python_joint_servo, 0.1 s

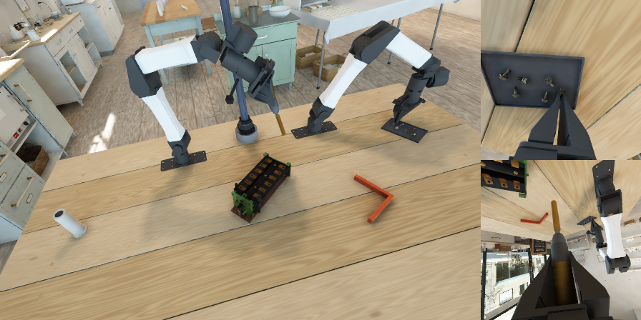R joints 69 -9 90 45 90 1, 195 59 283, 29 76 -59, -93 36 0, 30. L joints -79 27 95 57 91 32, 149 636 15, -1 2 -100, -94 -35 0, 5. Camera 820 -148 682, -70 9 -70, 23 97 -11
right.servo_j([1.213, -0.159, 1.579, 0.779, 1.579, 0.010])
right.gripper.move(0.030)
left.servo_j([-1.372, 0.472, 1.660, 0.988, 1.586, 0.558])
left.gripper.move(0.005)

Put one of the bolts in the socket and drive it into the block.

right.gripper.move(0.025)
left.servo_j([-1.372, 0.472, 1.658, 0.994, 1.587, 0.558])
left.gripper.move(0.000)
